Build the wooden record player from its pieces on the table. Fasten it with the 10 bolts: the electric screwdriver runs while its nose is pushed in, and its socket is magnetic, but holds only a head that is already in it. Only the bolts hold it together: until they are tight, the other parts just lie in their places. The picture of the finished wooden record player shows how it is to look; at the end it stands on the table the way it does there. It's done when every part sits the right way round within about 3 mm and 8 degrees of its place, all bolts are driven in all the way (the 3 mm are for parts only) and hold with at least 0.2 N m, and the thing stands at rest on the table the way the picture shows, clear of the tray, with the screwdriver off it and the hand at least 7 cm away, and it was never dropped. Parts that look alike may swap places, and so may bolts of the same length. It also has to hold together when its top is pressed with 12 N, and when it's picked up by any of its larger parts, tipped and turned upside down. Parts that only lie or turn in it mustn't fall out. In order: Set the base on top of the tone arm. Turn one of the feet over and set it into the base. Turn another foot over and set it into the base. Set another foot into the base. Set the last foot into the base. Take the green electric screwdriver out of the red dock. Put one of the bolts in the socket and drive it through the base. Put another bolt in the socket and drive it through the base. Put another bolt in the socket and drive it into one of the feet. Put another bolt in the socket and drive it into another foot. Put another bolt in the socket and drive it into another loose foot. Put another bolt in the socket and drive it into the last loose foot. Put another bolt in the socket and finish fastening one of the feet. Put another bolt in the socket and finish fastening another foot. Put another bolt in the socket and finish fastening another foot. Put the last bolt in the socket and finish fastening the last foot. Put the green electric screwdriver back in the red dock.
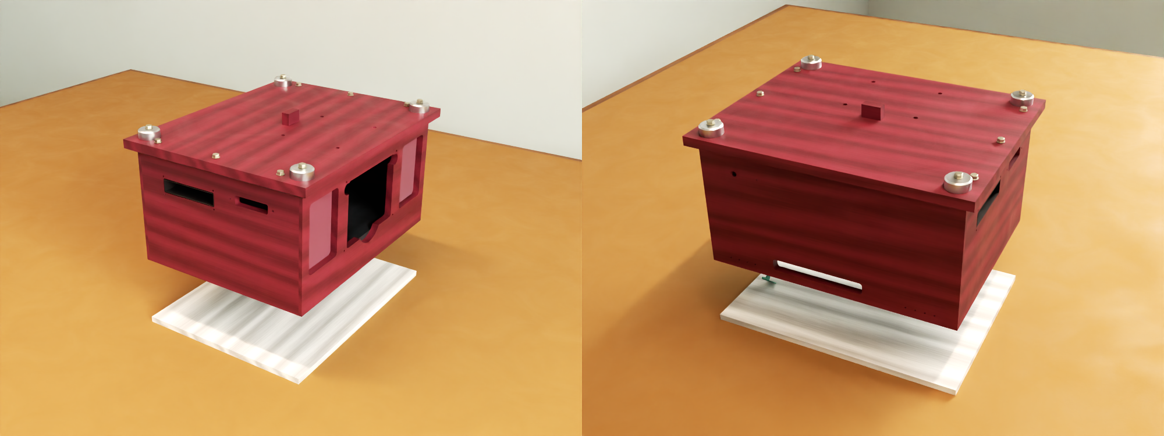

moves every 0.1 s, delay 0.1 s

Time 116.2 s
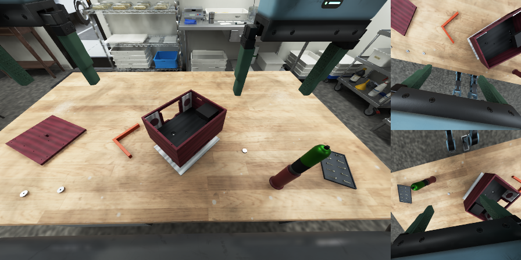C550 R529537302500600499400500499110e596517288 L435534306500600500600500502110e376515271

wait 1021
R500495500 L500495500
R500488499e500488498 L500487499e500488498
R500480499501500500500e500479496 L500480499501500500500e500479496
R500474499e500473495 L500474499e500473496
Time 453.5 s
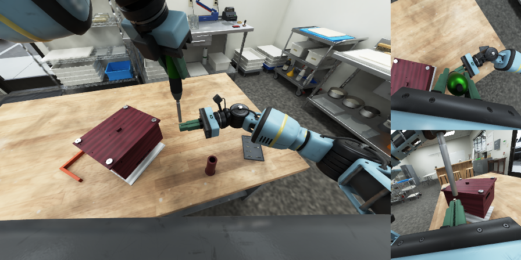C551 R480591329402508481481500598002e594581290 L484544333521591537588500452033e402519294

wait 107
L499500498
L499501497
L499502496
L498504496
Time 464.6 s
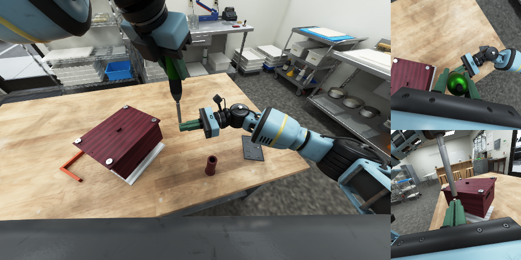C551 R480591329402508481481500598002e594581290 L484544332521590537588500452033e401519294

L498504497
L499502499
L500500499
hold
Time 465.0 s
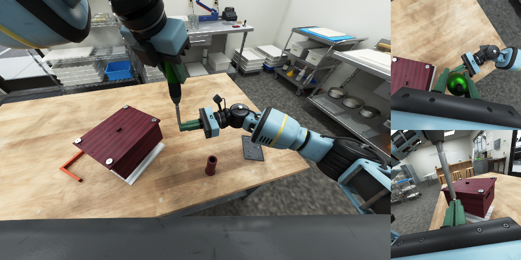C551 R480591329402508481481500598002e594581290 L483546331521590537588500452033e400520294

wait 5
L499500500
L499501501500500499500
L499502501
L498501500
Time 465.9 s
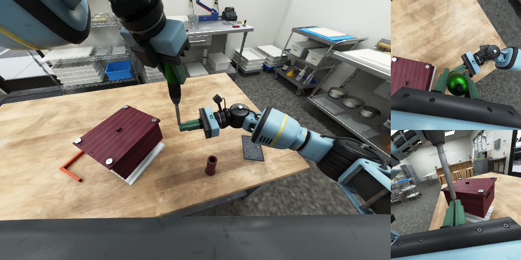C551 R480591329402508481481500598002e594581290 L483546332521590537588500452033e400521294

L499500498
L500500497
L501501498500497500500
L502501500500492500500
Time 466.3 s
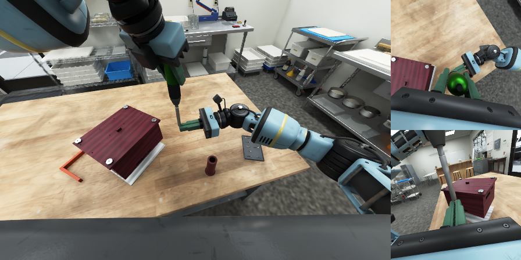C551 R480591328402508481481500598002e594581290 L483547331521590538588499452033e399521294

L501500501499487500500
L500500502499484500500
R499499500 L498500502500482499500
L497500501500481499500
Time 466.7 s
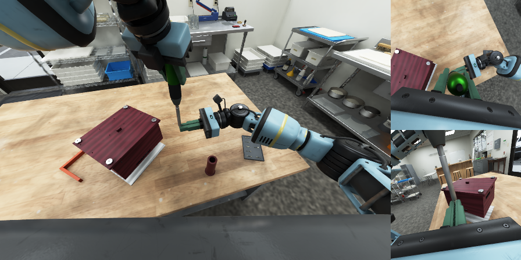C551 R481592329402508481481500598002e594581290 L483547332514590540595500468033e402519294

L497499500500480499500
L497500500500480500500
L498500499500481500500
L498500499501481500500
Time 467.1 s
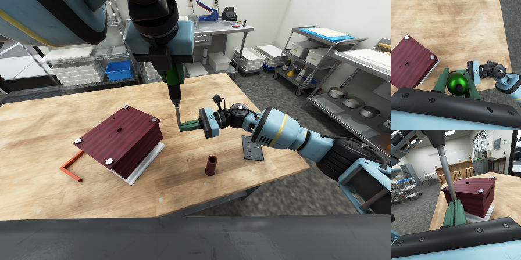C551 R480591329402508481481500598002e594581290 L481547332502590543600500497033e407516295

L499500498501481500500
L499500499500481500500
L499500500500481500500
R500499500 L499500500500481500500
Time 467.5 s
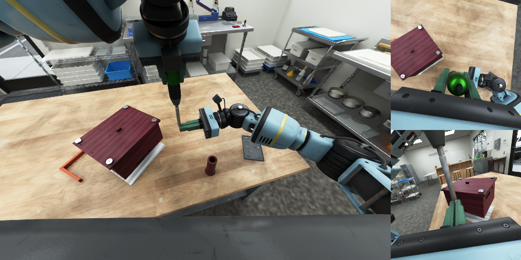C551 R480591329402509481481500598002e594581290 L481547332489590542597500526033e412514295

L498500500500481499500
L498499499500481499500
L498500499500481500500
L499500498500481500500
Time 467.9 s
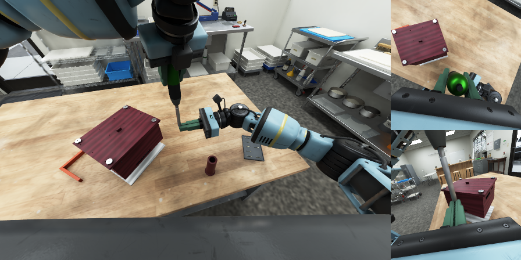C551 R480591329402508481481500598001e594581290 L480547331478590537585500552033e417512296

L499500499501486500500
L500500499501494500500
hold
hold
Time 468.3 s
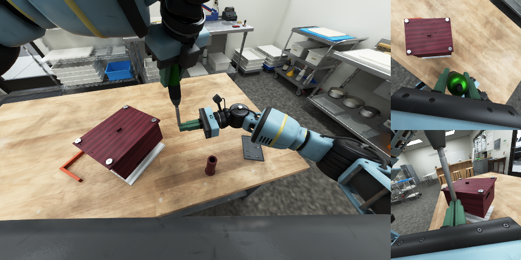C551 R480591329402508481481500598002e593581290 L479548331471590532573500568033e421512297

hold
Le501516507
hold
hold
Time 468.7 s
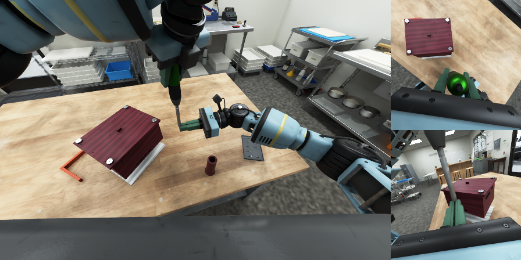C550 R480592329402509481481500598002e593581291 L479548331471590532573500568033e421515298

hold
hold
hold
hold
hold
hold
L500500500
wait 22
R500500499500500500514
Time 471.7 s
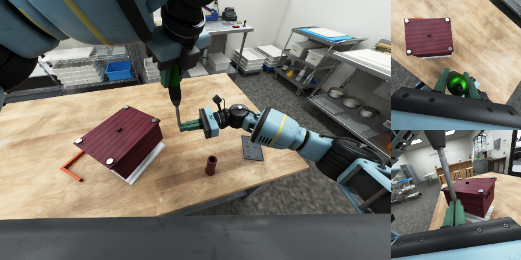C551 R480592329402509481481500598002e593581290 L479548331471590532573500568033e422517299

R499500499500500500511 L501499499e500494497
hold
Le500492496
R503498501501500498500e501492499 L501494500e500487495
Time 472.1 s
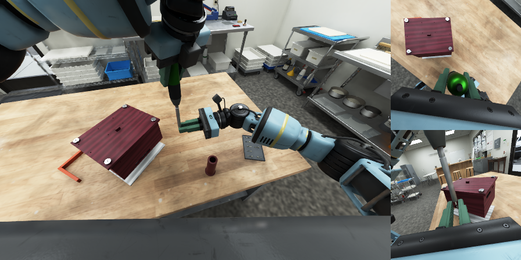C551 R480590327402508481481500598013e594580290 L479546330471590532573500568033e422513297

R508505502501500493500 L500495500e500489496
R518506506502500486500 L499494500e498489495
R529513507502500478500 L496497500
R539513509502501473500 L493496499500502500500e492492494
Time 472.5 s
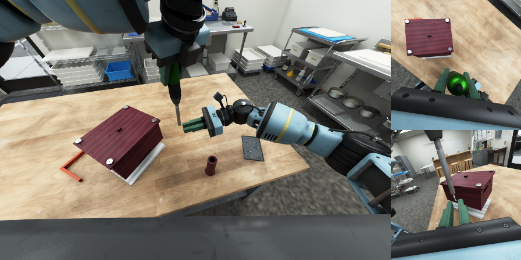C550 R485594330405524481481501598013e596575291 L479546331471590532573499568033e421510296

R548513511502502471500 L489496497500504500500
R553515510501502470500 L482498494500509500500e476490490
R554515509501503471500 L472499492500515500500e461485482
R553518508501503473500 L462501490500519500500e449491477
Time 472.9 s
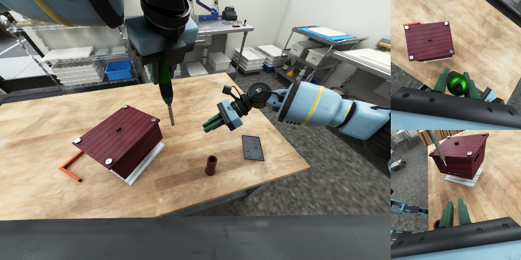C551 R506600334423561485485506599013e605556292 L473545329474590535580499560033e414507293

R552521508501503474500 L456502489499522500500
R551520511502504474500 L454500489499524500500
R550521513503504474500e499479500 L454501489500524500500e442519471
R549525512503504475500 L454504488500524500500
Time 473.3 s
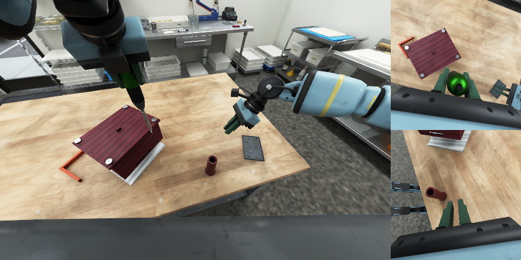C551 R529608338451587490495508600013e609544290 L454546324488590541595499530033e391508283

R550525511503504475500 L454502486500524501500
R549528510504504474500 L454502486499525501500
R546532510504505474500e488493508 L456501487499525500500
R541537509503505480500 L456501488499524500500
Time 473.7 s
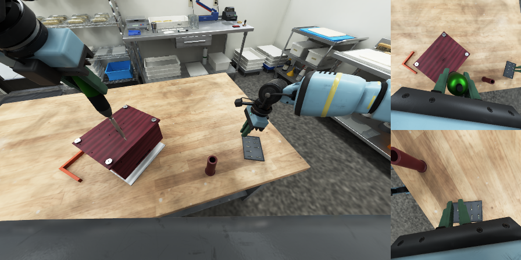C550 R551620343486599497504503600013e607539290 L434547319503590543600500493033e368519267

R534539509502505490500 L456500488500524500500
R526542506500504497500 L460501487500523501500
R518540503500503500500 L465503487500520501500
R511533501 L472506491500514500500
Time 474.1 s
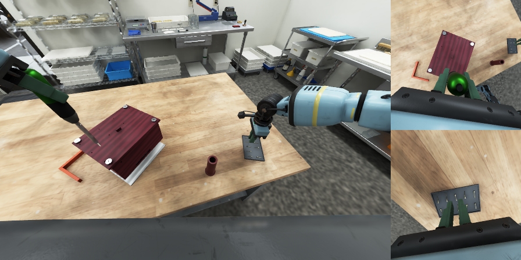C550 R564637346499600499511501599013e605544292 L416548313517591539591500460033e355531248

R506522500 L482508495500507500500
R503512499 L491507498
hold
hold
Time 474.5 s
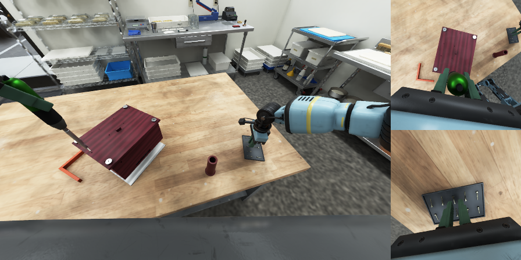C551 R567645346499600499512501599013e605550292 L409551311521590537587500451033e352536239

hold
hold
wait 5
Le500504502
Re497498501
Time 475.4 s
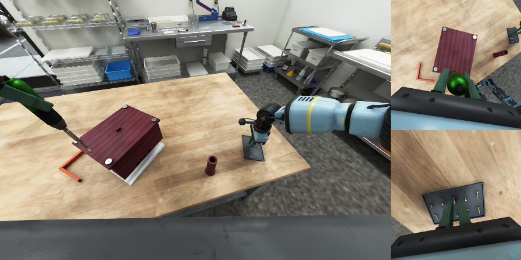C550 R567645346499600500512501599013e605550292 L409551311521591537587500451033e352536239

Le500508505
Re497497501 Le501512508
R501506496
Le501509506
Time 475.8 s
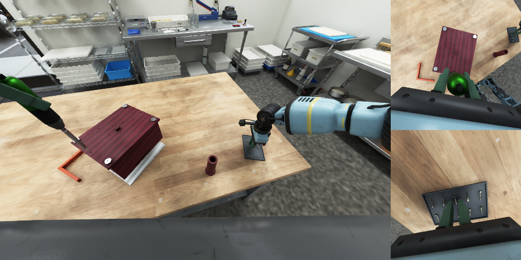C551 R567645346499600500512501599013e605551292 L409549311521590538587500451033e352539241

Re499504501 Le501515508
Le502511508
Le502508506
Le502512509
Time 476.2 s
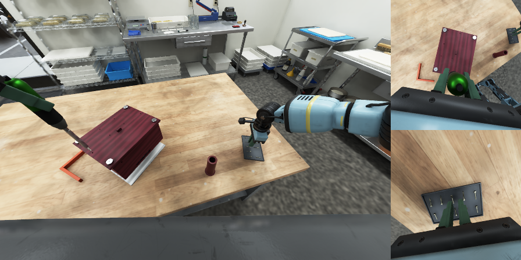C550 R567646347499600500512500599013e604549293 L409552312521591537587500451033e352544245

Le503512510
Le504514512
Le505514511
Le506517514
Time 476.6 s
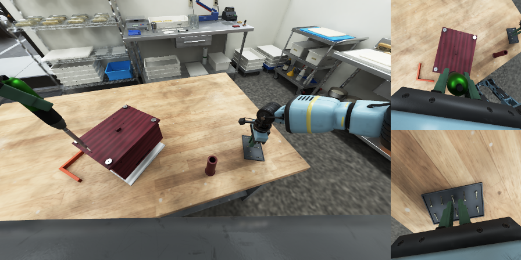C551 R567645346499600500512500599013e605549292 L409551311521591537587500451033e353548248

Le507517515
Le508518515
hold
hold
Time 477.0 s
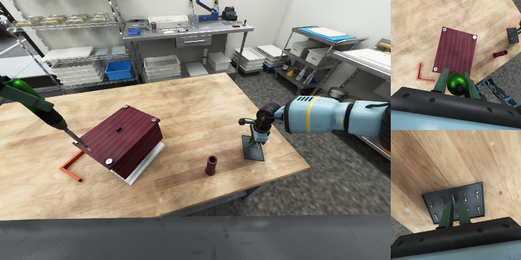C551 R567646347499600500512500599013e604550293 L409551311521590537587500451033e356556254

hold
hold
hold
hold
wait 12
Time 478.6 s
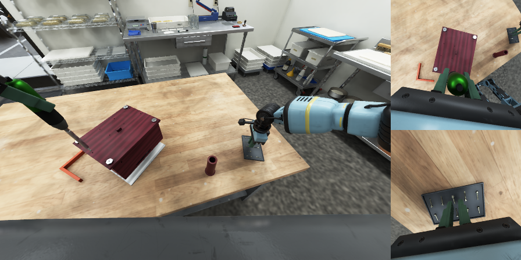C551 R567646346499600500512501599013e604550293 L409552312521591537587500451033e357557255

hold
hold
hold
hold
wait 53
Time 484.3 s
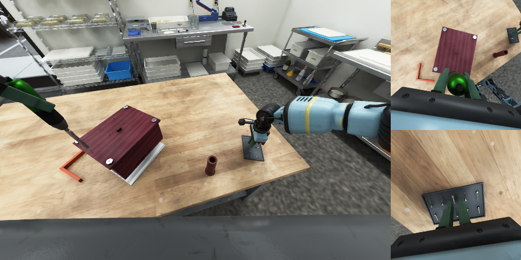C551 R567646346499600500512501599013e604550293 L409552312521591537587500451033e357557255

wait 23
L499502499
L499504499
L499504499
L499504499
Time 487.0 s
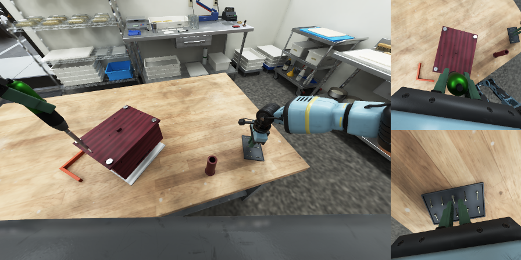C551 R567646346499600500512501599013e604550293 L409553311521591537587500451033e356557254

L499503499
hold
L501500499
L502501498
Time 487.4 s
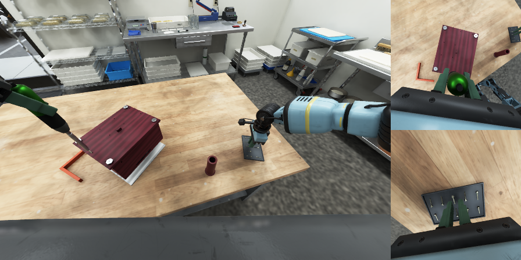C551 R567646346499600500512501599013e604550293 L408554311521591537587500451033e356557252

L502501499
L502501501
L501500502
L500500503
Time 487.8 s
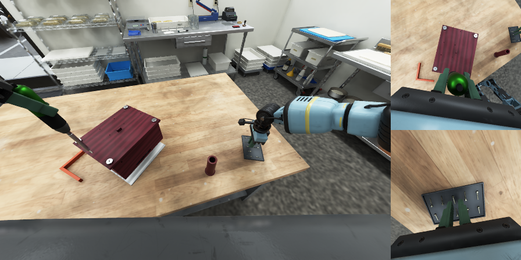C550 R567646346499600500512501599013e604550293 L409555311520591537587501451033e356557253

hold
L499499501
L498499500
L498499499
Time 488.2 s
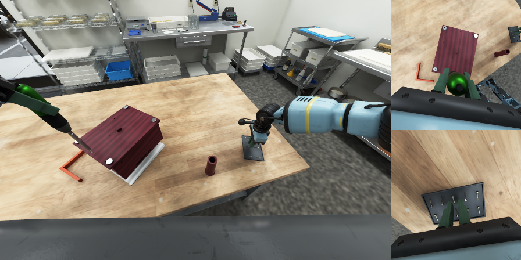C551 R567646346499600500512501599013e604550293 L409555312521591537587500451033e356558253

L499499498
L500499498
L501500498
hold
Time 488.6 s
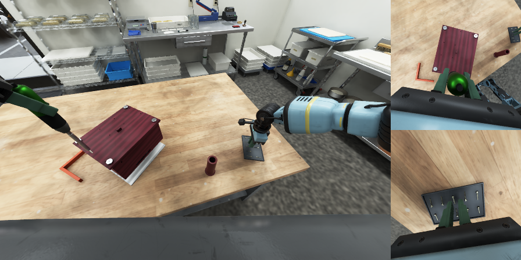C551 R567646346499600500512501599013e604550293 L408555311521590537587500451033e356557252

L501500500
hold
L501500501
hold
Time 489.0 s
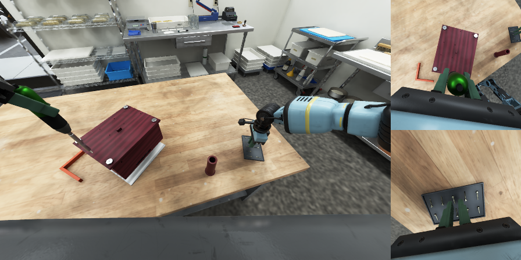C551 R567646346499600500512501599013e604550293 L409555311521591537587500451033e356558252

L500500501
L499500500
L499501500
L499501499
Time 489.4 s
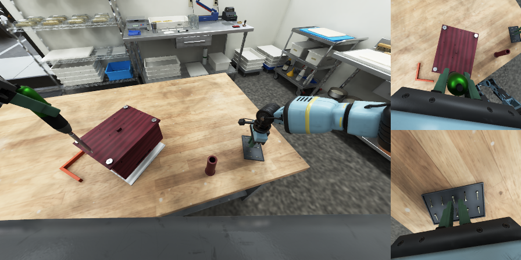C551 R567646346499600500512501599013e604550293 L409556312521591537587500451033e356558252

L499502499
L500502499
L501502499
L501501500
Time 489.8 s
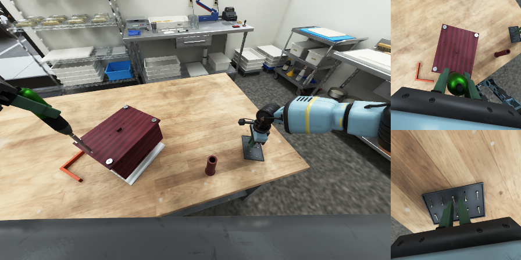C551 R567646346499600500512501599013e604550293 L409557311521590537587500451033e355558251

L500501500
L500501500
L500502500
L500502500
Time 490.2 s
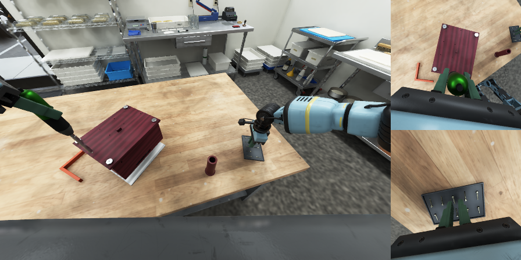C551 R567646346499600500512501599013e604550293 L409558311521591537587500451033e355558250

L500502500
hold
L500501500
hold
hold
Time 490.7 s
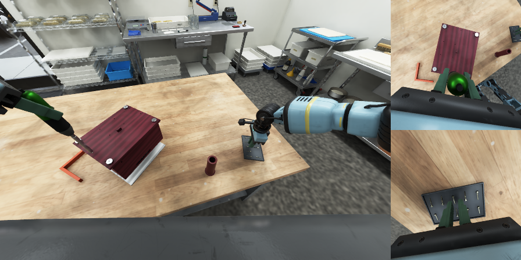C550 R567646346499600500512501599013e604550293 L409558311521590537587500451033e355558250

L500501500
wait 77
L499503500
L499504501
hold
L500504501
L500504500
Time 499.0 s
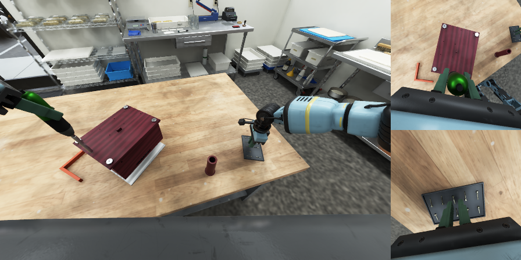C550 R567646347499600500512501599013e604550293 L408558311521590537587500451033e355558250

L500504500
hold
L500505501
hold
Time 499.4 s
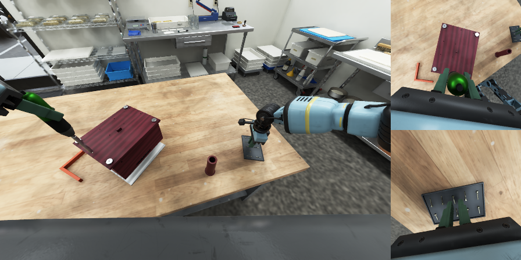C550 R567646346499600500512501599013e604550293 L408559311521590537587500451033e354558249

hold
hold
L500505501
hold
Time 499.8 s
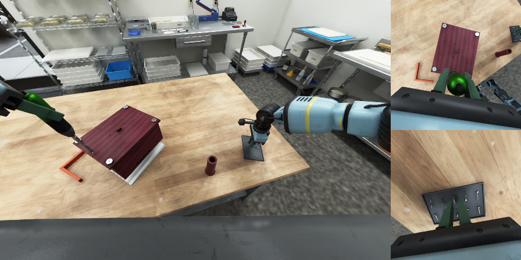C550 R567646346499600500512501599013e604550293 L408559311521590537587500451033e354558249

hold
hold
hold
hold
